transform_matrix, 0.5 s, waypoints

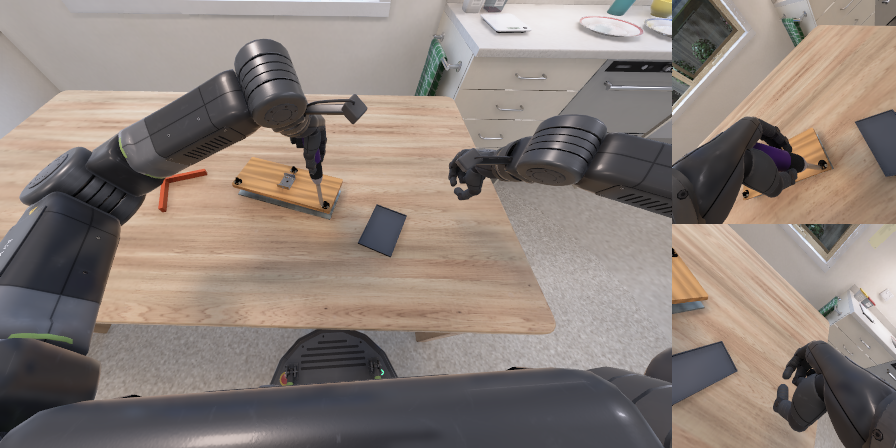R 433 -299 162, -1 0 -100, 100 0 -1, 1, tips 17 35 106, 18 59 107, 6 43 74, -10 40 66, -21 39 60. L 485 16 215, -5 1 -100, -97 24 5, 23, tips 16 -27 124, 23 -64 125, 6 -65 125, -10 -42 56, -22 -42 51. Base. Head -3 53. Camera 107 -6 559, 53 -3 -85, -6 -100 0
right matrix: 0.002 1.000 -0.005 0.433 1.000 -0.002 0.001 -0.299 0.001 -0.005 -1.000 0.162; gripper: 0.001; thumb: 0.017 0.035 0.106; index: 0.018 0.059 0.107; middle: 0.006 0.043 0.074; ring: -0.010 0.040 0.066; little: -0.021 0.039 0.060
left matrix: -0.235 -0.971 -0.048 0.485 -0.972 0.235 0.007 0.016 0.005 0.049 -0.999 0.215; gripper: 0.023; thumb: 0.016 -0.027 0.124; index: 0.023 -0.064 0.125; middle: 0.006 -0.065 0.125; ring: -0.010 -0.042 0.056; little: -0.022 -0.042 0.051
base: 0.000 0.000 0.000
head: -0.059 0.922

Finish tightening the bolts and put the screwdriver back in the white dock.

right matrix: 0.003 1.000 -0.005 0.432 1.000 -0.003 0.001 -0.300 0.001 -0.005 -1.000 0.163; thumb: 0.018 0.035 0.106; middle: 0.006 0.043 0.073; ring: -0.010 0.040 0.065; little: -0.021 0.039 0.059
left matrix: -0.236 -0.971 -0.048 0.485 -0.972 0.236 0.007 0.016 0.005 0.049 -0.999 0.207; gripper: 0.008; thumb: 0.017 -0.049 0.117; index: 0.022 -0.053 0.121; middle: 0.006 -0.053 0.120; ring: -0.010 -0.041 0.057
